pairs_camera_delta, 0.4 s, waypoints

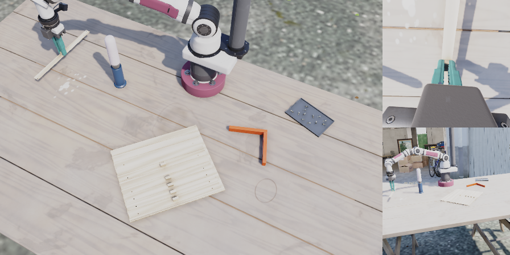R -499 -295 1432, 0 55 84, -86 -43 28, 7. Camera 1091, 0 -56 -83

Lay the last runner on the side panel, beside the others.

position x=+17 y=+127 z=-90 rotation rx=-0.1 ry=+4.5 rz=+7.4 grip=-7
